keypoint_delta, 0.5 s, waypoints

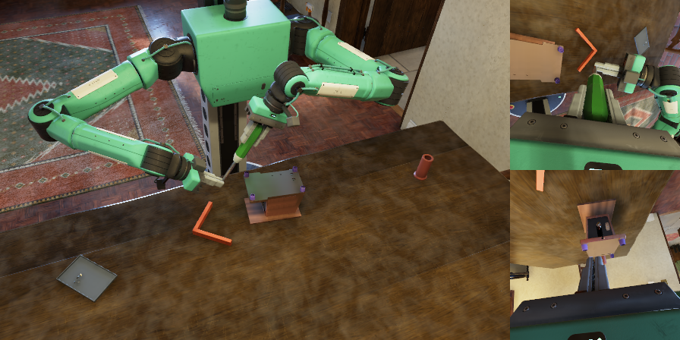R -89 900 844, 75 62 22, -28 0 96, 2. L 4 753 869, -48 87 -13, -83 -50 -24, 29. Camera 1096, 2 71 71, 100 -2 0

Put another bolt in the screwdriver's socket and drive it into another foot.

R500500500498500504501500496 L496509498521512509474485495
